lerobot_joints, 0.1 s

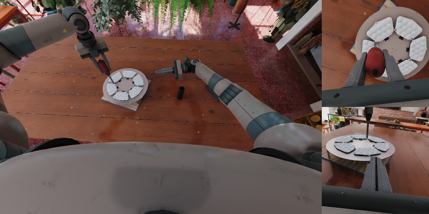R joints 49 15 -60 46 -45 67 -101, 671 54 97, -10 98 -18, 99 10 -4, 2. L joints 77 55 -81 103 -98 90 -103, 590 351 199, 0 0 -100, 49 -87 0, 36. Torso joints 769. Base. Camera 117 5 712, 43 2 -90, 5 -100 0
{"right_j1.pos": 48.8, "right_j2.pos": 14.6, "right_j3.pos": -59.7, "right_j4.pos": 46.2, "right_j5.pos": -45.3, "right_j6.pos": 67.5, "right_j7.pos": -100.9, "right_grip.pos": 1, "left_j1.pos": 76.9, "left_j2.pos": 55.4, "left_j3.pos": -81.4, "left_j4.pos": 103.0, "left_j5.pos": -97.7, "left_j6.pos": 89.7, "left_j7.pos": -103.5, "left_grip.pos": 28, "t1.pos": 768.6, "forward.pos": 0.0, "left.pos": 0.0, "turn_left.pos": 0.0}

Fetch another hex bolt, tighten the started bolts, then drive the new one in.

{"right_j1.pos": 48.7, "right_j2.pos": 13.5, "right_j3.pos": -59.0, "right_j4.pos": 44.4, "right_j5.pos": -45.1, "right_j6.pos": 68.1, "right_j7.pos": -103.8, "right_grip.pos": 0, "left_j1.pos": 76.5, "left_j2.pos": 55.6, "left_j3.pos": -81.5, "left_j4.pos": 103.1, "left_j5.pos": -98.1, "left_j6.pos": 89.1, "left_j7.pos": -103.5, "left_grip.pos": 0, "t1.pos": 768.4, "forward.pos": 0.0, "left.pos": 0.2, "turn_left.pos": 0.0}
